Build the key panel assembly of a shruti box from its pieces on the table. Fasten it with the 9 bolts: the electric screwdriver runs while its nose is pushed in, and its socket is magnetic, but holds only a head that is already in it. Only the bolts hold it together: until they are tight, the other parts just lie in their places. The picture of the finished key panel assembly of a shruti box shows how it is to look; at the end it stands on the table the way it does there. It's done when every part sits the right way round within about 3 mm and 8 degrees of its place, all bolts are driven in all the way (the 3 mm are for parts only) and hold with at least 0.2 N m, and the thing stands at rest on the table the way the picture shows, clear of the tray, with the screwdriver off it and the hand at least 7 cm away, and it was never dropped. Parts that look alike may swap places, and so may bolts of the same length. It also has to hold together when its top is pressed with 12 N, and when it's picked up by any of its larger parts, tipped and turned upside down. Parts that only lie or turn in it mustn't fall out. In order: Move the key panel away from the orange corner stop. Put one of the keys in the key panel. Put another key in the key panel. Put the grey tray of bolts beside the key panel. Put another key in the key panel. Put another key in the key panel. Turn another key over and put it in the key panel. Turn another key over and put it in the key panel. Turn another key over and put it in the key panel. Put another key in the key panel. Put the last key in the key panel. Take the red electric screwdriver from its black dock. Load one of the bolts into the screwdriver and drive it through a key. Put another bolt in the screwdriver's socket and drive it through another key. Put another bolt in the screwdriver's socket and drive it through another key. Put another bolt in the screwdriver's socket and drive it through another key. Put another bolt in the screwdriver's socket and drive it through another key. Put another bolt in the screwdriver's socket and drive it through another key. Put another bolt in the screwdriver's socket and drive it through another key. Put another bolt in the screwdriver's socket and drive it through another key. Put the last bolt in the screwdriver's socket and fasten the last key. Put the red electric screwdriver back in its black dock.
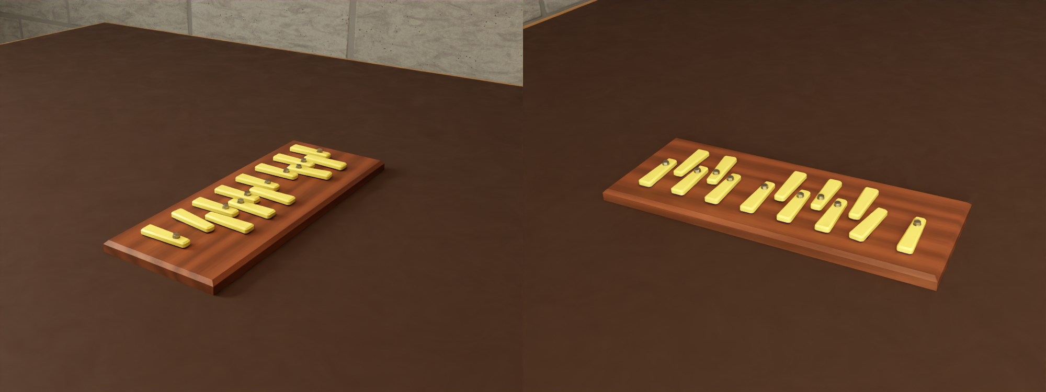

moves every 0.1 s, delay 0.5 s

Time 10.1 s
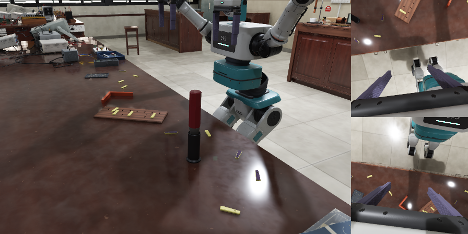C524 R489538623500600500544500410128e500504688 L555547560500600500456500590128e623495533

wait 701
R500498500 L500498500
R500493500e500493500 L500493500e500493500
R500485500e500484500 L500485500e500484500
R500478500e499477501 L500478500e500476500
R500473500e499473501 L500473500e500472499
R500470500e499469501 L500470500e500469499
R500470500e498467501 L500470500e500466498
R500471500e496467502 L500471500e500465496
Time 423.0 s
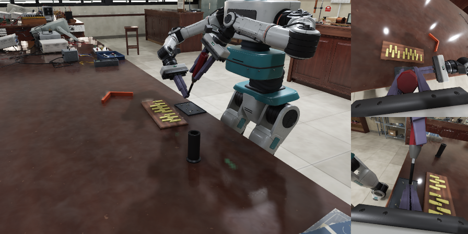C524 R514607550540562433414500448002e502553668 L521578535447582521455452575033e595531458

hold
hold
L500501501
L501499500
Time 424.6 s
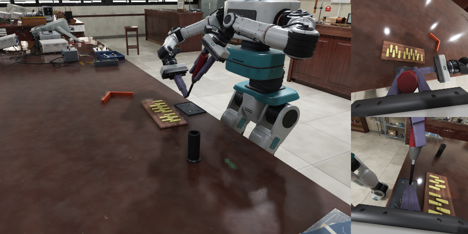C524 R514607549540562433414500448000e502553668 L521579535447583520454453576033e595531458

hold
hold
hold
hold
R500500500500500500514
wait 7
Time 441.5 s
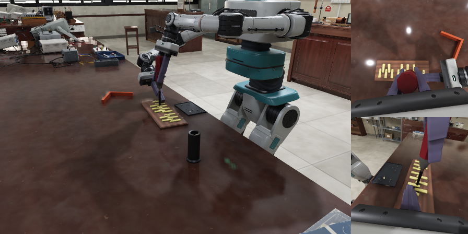C524 R486615556540558429413500451000e502558663 L480588547471594482449500586033e549523502

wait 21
L500504500
L500505499
L500506500
L500507500
hold
L500507499
hold
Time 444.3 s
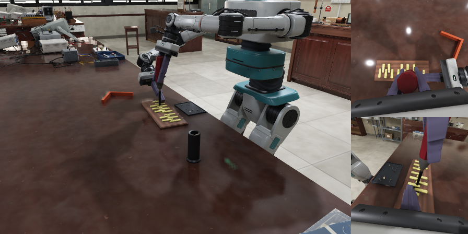C524 R486615556540558429413500451000e502558663 L481588547471594482449500586033e549523502

hold
hold
hold
hold
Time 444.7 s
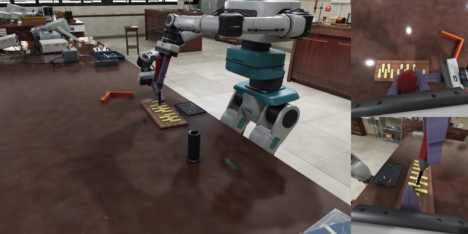C524 R486615556540558429413500451000e502558663 L480588547471594482449500586033e549523502

L500507499
hold
hold
L500507500
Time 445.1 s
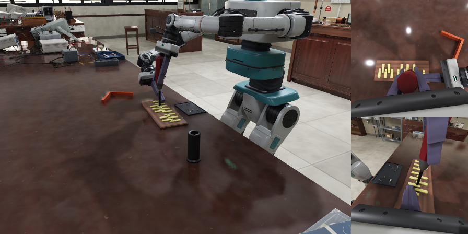C524 R486615556540558429413500451000e502558663 L480589547471594483449500586033e549523502

hold
hold
hold
L501507500
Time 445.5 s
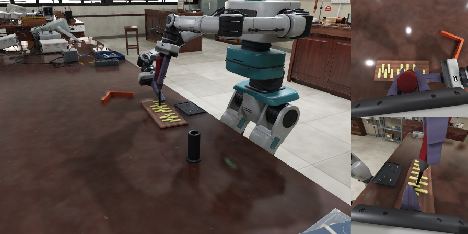C524 R486615556540558429413500451000e502558663 L480589547471594483449500586033e549523502

hold
hold
hold
L500507500
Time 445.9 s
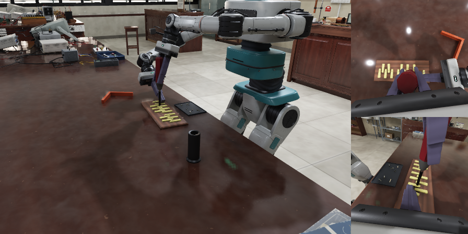C524 R486615556540558429413500451000e502558663 L480589547471594482449500586033e549523502

hold
hold
hold
L500507499
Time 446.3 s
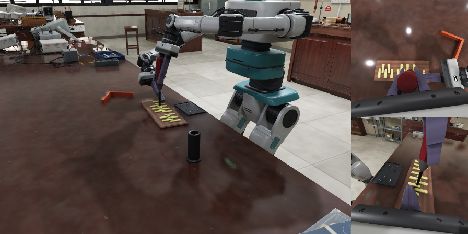C524 R486615556540558429413500451000e502558663 L480589547471594482448500586033e549523502

hold
hold
L501507500
hold
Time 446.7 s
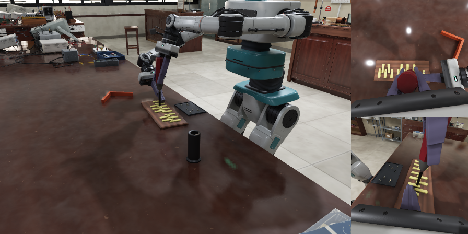C524 R486615556540558429413500451000e502558663 L480589547471594482448500586033e549523502

hold
hold
hold
hold
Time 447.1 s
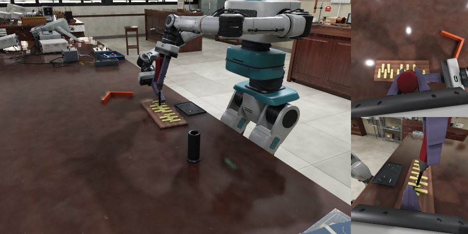C524 R486615556540558429413500451000e502558663 L480589547471594483449500586033e549524502

L500507499
hold
hold
hold
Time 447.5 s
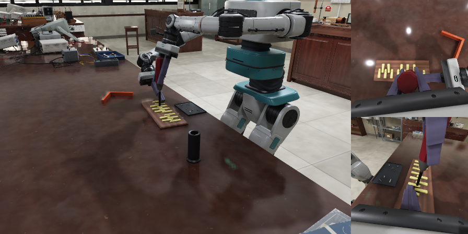C524 R486615556540558429413500451000e502558663 L480589547471594482448500586033e549524502

hold
hold
L501507500
hold
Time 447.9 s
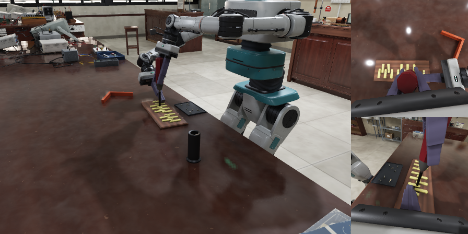C524 R486615556540558429413500451000e502558663 L480589547471594483449500586033e549524502

L501507499
hold
hold
L500507500
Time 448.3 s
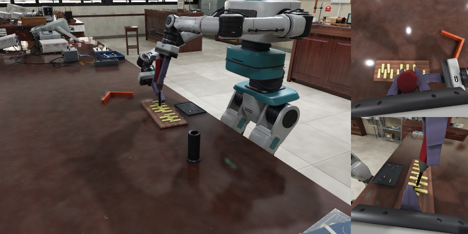C524 R486615556540558429413500451000e502558663 L480589547471594483449500586033e549524502

hold
L501507500500501499500
hold
hold
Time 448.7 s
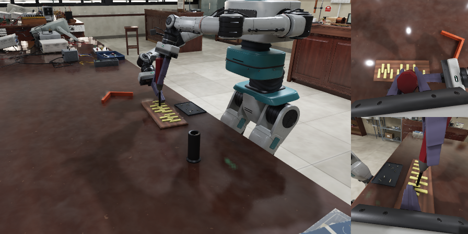C524 R486615556540558429413500451000e502558663 L480590547471594483449500586033e549524502

hold
hold
hold
hold
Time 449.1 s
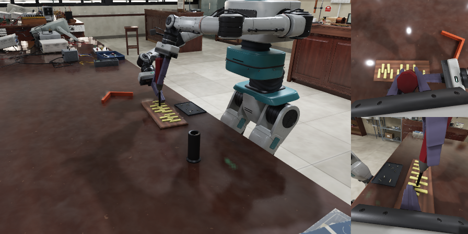C524 R486615556540558429413500451000e502558663 L480590547471594482448500586033e549524502

hold
hold
hold
hold
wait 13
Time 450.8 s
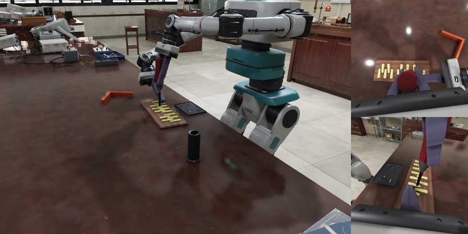C524 R486615556540558429413500451000e502558663 L480590546471594482448500586033e549524502

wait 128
L501504500
L501500500
L501496500
L501493500
L501485498
L503474495
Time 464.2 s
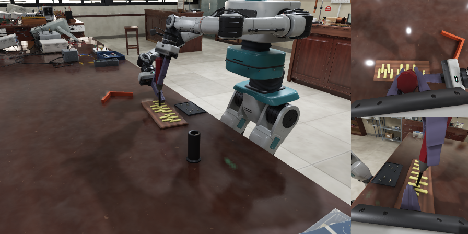C524 R486615556540558429413500451000e502558663 L480590546471594482448500586033e549524502

R500496501 L512474486502500501500
R500491502501500500500 L522481474505500503500
R503486500504501502500 L528487465507500504500
R508485498509503505514 L531489463507500504500
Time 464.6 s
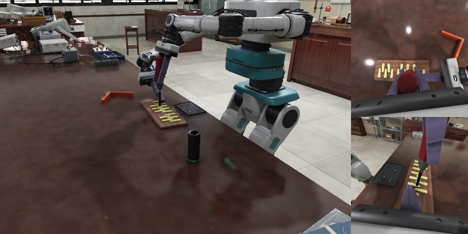C524 R486615556540557429413500451000e502558663 L481588547471594483448500586033e549523502

R516491495517505509507 L531491464507500504500
R525499492524507511508 L530491465507499504500
R529501490526509512500 L530491464507499503500
R530500490527509511509 L531490464507500503500
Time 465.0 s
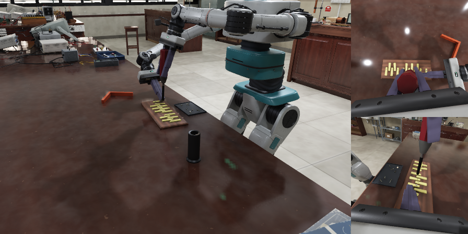C524 R486613557540559430413500451000e502557664 L487578539468594488449494586033e554519492

R529501492528509510500 L530490464507500504500
R527502493529510510500e488477431 L530492463507500504500
R526502494524516507500 L530492464506500504500
R525501494516523504500 L530490465506500504500
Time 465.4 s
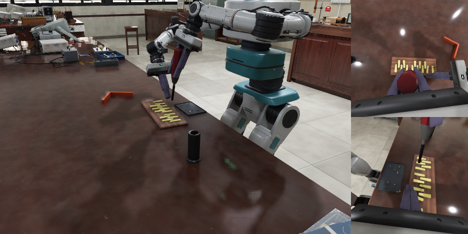C524 R492610555527578443410500457000e498548664 L498575525462592496449483584033e572520471

R526503494510528501500 L529489466506500503500
R525504493508530500500 L529490466507500503500
R523505494506528499500 L528491468507500504500
R519506495505524499500 L525492470505500504500
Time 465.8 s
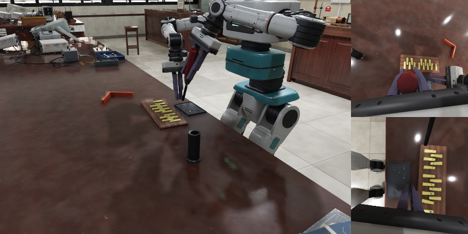C524 R506611550505598481404500473008e491537641 L513571507456589507451469581033e597523457

R512508497503515499500 L519494478504500502500
R506511499 L513496486503500501500
R502509499 L507497493
hold
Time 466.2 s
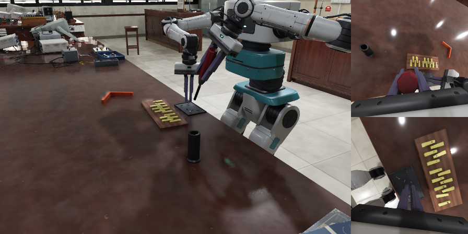C524 R517612548499600497401499514008e493536622 L526567492451585516453458578033e623525453

hold
hold
hold
hold
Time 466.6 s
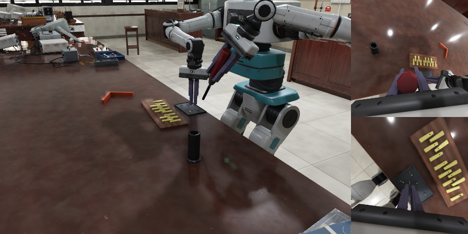C524 R522616547500600501405499532008e495539616 L534565484448583521455452575033e640525455

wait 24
R500501500500501500500
R500504500
R500508500500501500500
R500510499500502500500
R500509499
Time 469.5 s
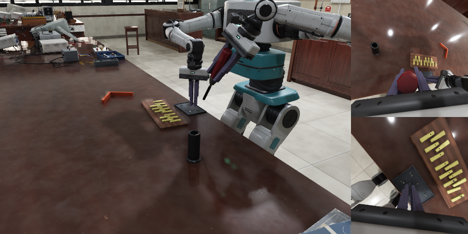C524 R522616546500600500405500531008e495539616 L534565483448583521455452575033e641525455

R500507499
R500505500
R500503500
hold
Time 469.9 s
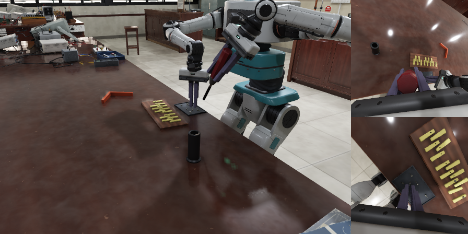C524 R522618546500600501406499533008e495540616 L534565483448583521455452575033e641525455

hold
R500500500500500500492
hold
hold
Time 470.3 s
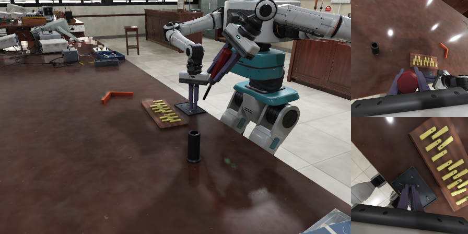C524 R522621546500600500406500534008e496542615 L534565483448583521455452575033e641525455

L500499500
hold
hold
hold
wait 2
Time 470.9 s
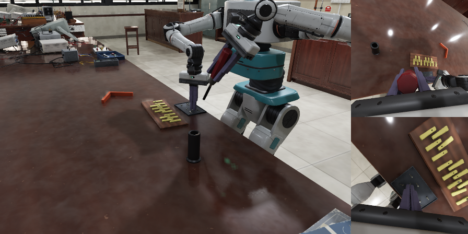C524 R522621546500600500406500534001e496542615 L534565483448583521455452575033e641525455

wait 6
R500498500
R500494500
R499489500500499500500
R498485501499494500500
R496484501497488501500 L500499502
R496488502495480501500 L499499506
R495492502495473500500 L497499513
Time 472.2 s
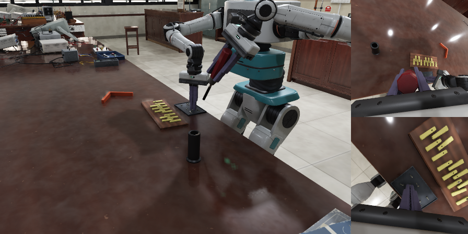C524 R522621546500600501406500534002e496542615 L534565483448583521455452575033e641525455

R495494502494471500500 L495500523
R496496503492472499500 L494502533
R495497504488476498500 L492503541e476498496
R495496503484481496500 L491504546
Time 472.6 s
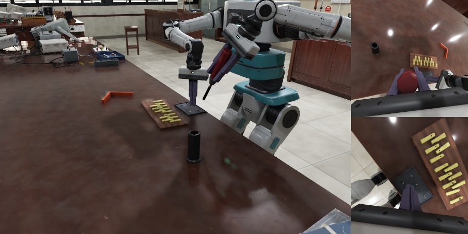C524 R521615546499600498403500525002e495539617 L534565484448583521455452575033e641525455

R495495502478486493500 L490503547
R496495501475489490500 L490504547
R496494502474491488500 L490502546e456499502
R496493503474491488500e515518552 L492502543
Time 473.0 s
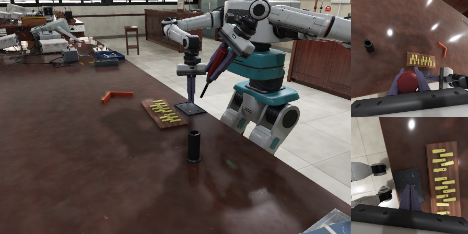C524 R519612547502599489401500484002e492537625 L532566493448583521455453575033e635526454

R495493503476492489500 L493503536e461498506
R495494503481493490500 L493506528
R496494501487495493500 L494507519
R499498501492497496500 L496512513
